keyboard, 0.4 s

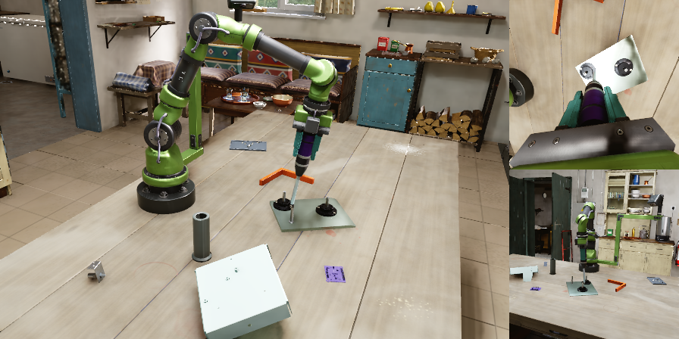R 151 410 1036, -12 99 9, 98 13 -14, 37. Camera 1361, 2 41 91, 100 -4 0

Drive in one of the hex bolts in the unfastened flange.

> f5 s2 x10
